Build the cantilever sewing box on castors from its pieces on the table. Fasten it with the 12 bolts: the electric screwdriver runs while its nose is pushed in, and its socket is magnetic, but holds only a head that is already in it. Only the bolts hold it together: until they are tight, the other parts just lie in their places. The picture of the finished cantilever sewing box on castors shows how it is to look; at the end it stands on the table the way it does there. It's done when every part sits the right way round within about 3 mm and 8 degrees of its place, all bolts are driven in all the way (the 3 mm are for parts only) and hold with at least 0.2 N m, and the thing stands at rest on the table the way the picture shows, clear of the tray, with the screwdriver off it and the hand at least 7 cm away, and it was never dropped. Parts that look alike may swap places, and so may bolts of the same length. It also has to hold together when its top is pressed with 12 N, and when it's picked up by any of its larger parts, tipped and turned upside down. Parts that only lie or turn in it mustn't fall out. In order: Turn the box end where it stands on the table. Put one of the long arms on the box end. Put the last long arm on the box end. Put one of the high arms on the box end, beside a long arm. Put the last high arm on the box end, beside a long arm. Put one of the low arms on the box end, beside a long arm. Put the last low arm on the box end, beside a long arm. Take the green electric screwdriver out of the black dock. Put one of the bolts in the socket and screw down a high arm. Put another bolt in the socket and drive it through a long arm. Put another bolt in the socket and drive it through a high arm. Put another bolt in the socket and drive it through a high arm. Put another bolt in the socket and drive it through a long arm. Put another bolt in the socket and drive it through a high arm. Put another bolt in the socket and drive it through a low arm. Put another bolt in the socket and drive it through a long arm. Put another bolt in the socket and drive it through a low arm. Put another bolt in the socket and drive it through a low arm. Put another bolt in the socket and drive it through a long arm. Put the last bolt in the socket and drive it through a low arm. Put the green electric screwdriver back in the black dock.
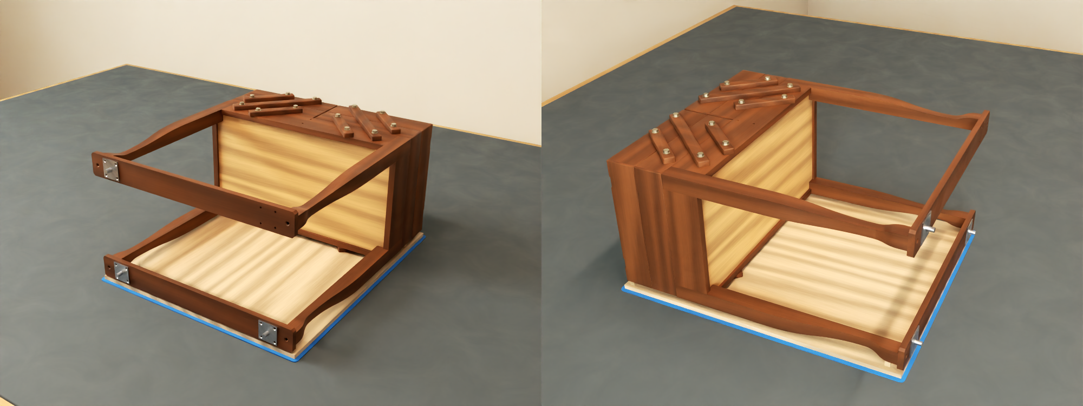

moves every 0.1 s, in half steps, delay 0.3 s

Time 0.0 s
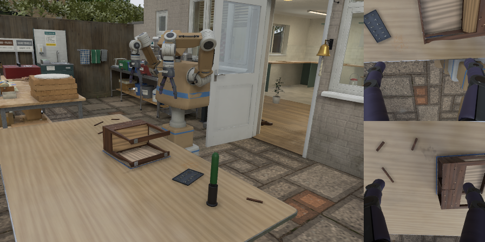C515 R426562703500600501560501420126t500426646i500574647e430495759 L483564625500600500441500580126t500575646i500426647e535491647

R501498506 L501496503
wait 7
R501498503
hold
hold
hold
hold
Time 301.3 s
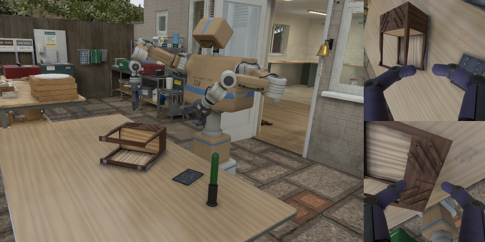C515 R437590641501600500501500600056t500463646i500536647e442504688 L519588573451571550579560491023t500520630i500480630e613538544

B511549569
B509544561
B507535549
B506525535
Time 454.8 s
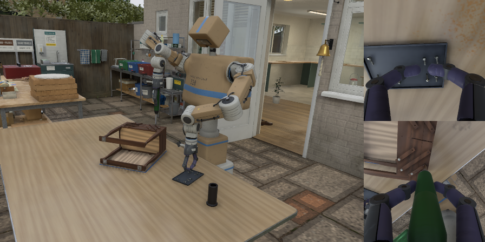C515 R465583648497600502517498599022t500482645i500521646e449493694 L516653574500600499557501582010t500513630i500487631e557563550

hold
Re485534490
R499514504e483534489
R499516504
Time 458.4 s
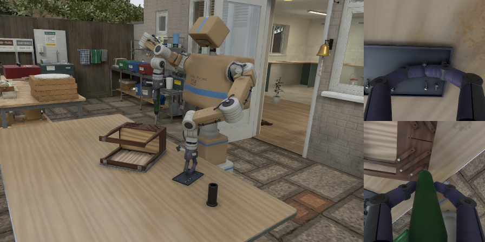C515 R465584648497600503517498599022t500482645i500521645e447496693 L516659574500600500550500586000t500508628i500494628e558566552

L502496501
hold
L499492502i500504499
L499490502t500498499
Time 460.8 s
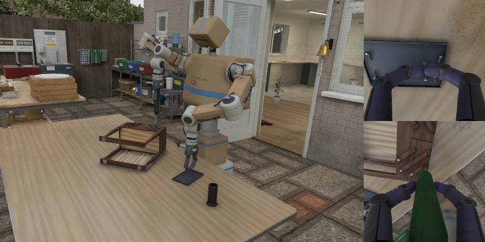C515 R465584648497600503517498599022t500482645i500521645e447497694 L516653574500600500550500586000t500507629i500494630e558563550

hold
hold
hold
hold
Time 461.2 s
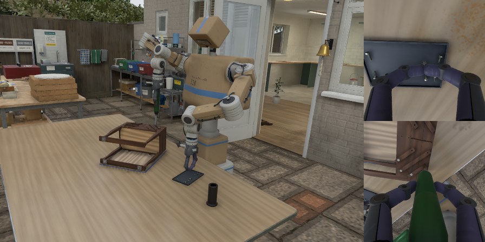C515 R465584648497600503517498599022t500482645i500521645e447497694 L516653574500600500550500586000t500507629i500494630e558563550

hold
hold
Rt500521491i500466485
Rt500515495i500474491
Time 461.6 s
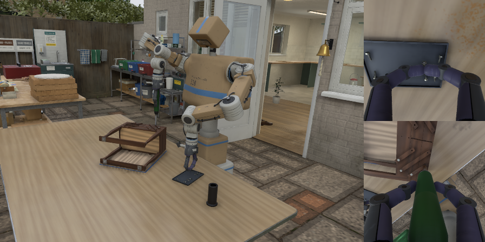C515 R465584648497600503517498599022t500482645i500521645e447497694 L516653574500600500550500586000t500507629i500494630e558563550

R501514506t500511497i500480494
R501508506t500509498i500484496e503498495
R501500506t500507498i500487497 Li500517488
R499492504t500506499i500489498e511484502
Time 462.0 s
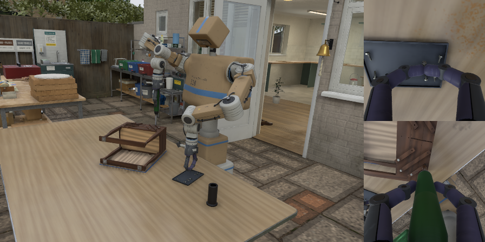C515 R465584648497600503517498599023t500481645i500521646e447497694 L516653574500600500550500586000t500507629i500494630e558563550

R501488503t500505499i500490498
R501492506498500499500t500504499i500491498
R502498504498500496500i500492498
R502500504496500495500i500493498
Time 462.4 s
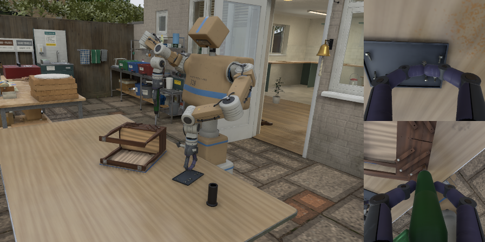C515 R465583648497600503517497599025t500480646i500521647e449493694 L516653574500600500550500586000t500507629i500494630e558563550

R501500503t500504499i500494498
R499502504
R501502503 Lt500490494
hold
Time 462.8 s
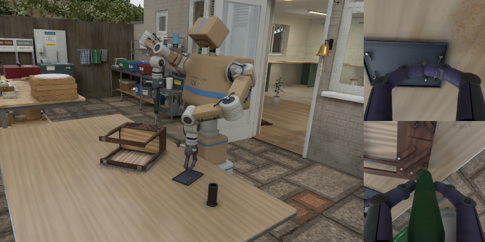C515 R465583649499600501516499599025t500479646i500521647e448494696 L516653574500600500550500586000t500507629i500494630e558563550

Ri500494499
Rt500503499 Li500517487
hold
hold
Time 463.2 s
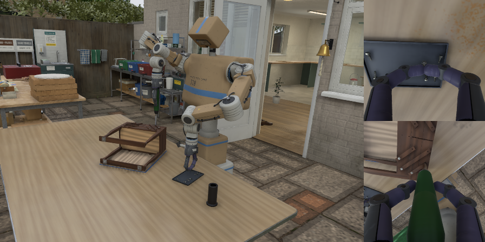C515 R465583649499600501517499599026t500479646i500522647e448494696 L516653574500600500550500586000t500507629i500493630e558563550

hold
Ri500495499
R501504503t500502499i500497499
Rt500501500i500499500
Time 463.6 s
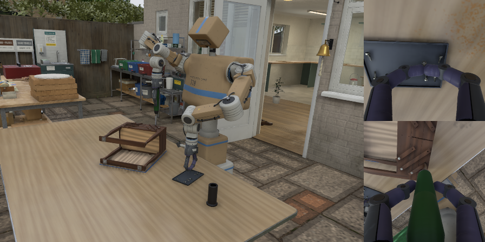C515 R465583649499600501517499599026t500479646i500521647e448494696 L516653574500600500550500586000t500507629i500493630e558563550

Rt500498500i500502500
Rt500496500i500503500
Rt500495500i500504500
Rt500497500
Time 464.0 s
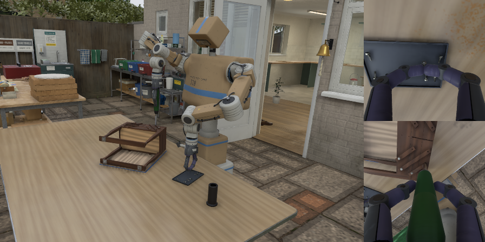C515 R465583649499600501517499599027t500478646i500523647e447494696 L516653574500600500550500586000t500507629i500493630e558563550

Rt500498500
hold
hold
hold
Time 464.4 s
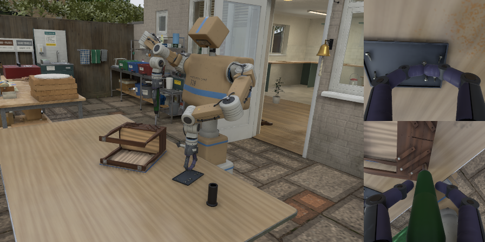C515 R465583649499600501517499599036t500474646i500526647e447494696 L516653574500600500550500586000t500507629i500493630e558563550

Rt500505500i500495500
hold
Rt500505500i500495500
Rt500505500i500494500
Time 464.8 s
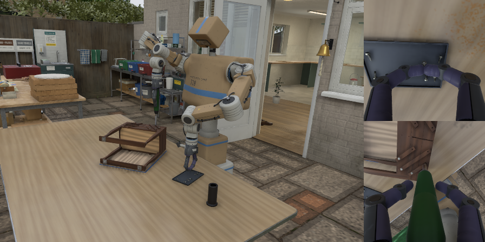C515 R465583649499600501517499599034t500475646i500526647e447494696 L516653574500600500550500586000t500507629i500493630e558563550

Rt500501500i500497499
Rt500512496i500481493
Rt500522490i500467484
Rt500528486i500459477
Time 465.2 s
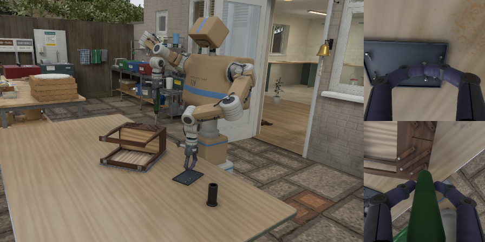C515 R465583649499600501517499599027t500479646i500522647e447494696 L516653574500600500550500586000t500507629i500493630e558563550

Ri500460477
Rt500528486i500460477
Lt500491494
hold
